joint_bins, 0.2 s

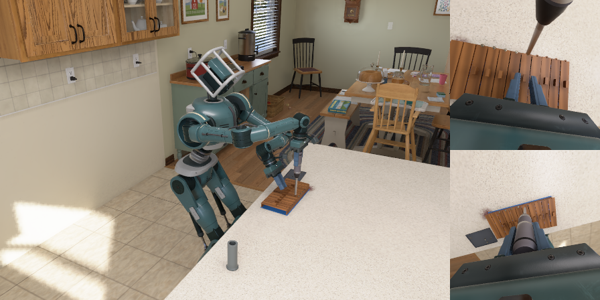R joints 99 16 -89 73 -82 96 62, 525 -51 228, 0 0 -100, -6 -100 0, 33. L joints 62 11 -83 105 -151 93 82, 456 -46 78, 57 -7 -82, -10 -100 2, 20. Torso joints 341. Base. Camera 1035 -1652 985, -45 80 -39, 87 49 0

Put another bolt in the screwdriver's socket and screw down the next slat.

127 128 127 128 127 127 128 0 134 125 116 119 130 122 141 53 128 128 128 128
